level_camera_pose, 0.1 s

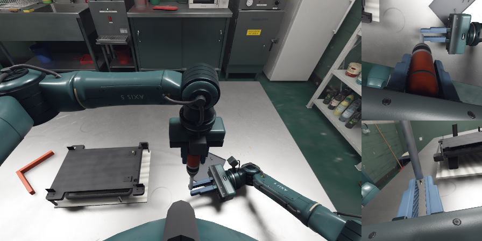R 40 551 250, -97 0 -26, -26 0 97, 12. L 32 368 247, 0 100 0, 100 0 3, 34. Base. Head 0 44. Camera 1385, 0 69 72, 100 0 0
R510638312403500474474500597012 L508592312500600500600500503034 B500500500 E500500

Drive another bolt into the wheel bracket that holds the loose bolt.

L508591312500600500600500503024
